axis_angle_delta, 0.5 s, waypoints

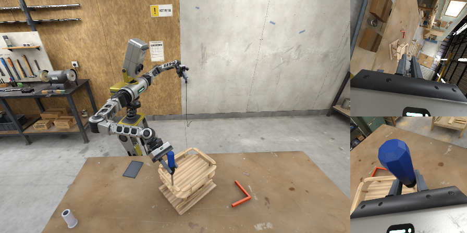R 545 -580 321, 71 -37 -60, -47 -89 0, 32. L 410 276 490, 59 -69 -42, 27 -32 91, 13. Base. Camera 739 -1111 944, -26 82 -51, 96 28 -4

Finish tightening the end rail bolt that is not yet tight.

right position: 0.1 0.0 4.9; rotation: 0.09 0.08 0.99 3.3; gripper: 2.2
left position: 0.1 -0.1 0.0
base: 0.0 0.0 0.0
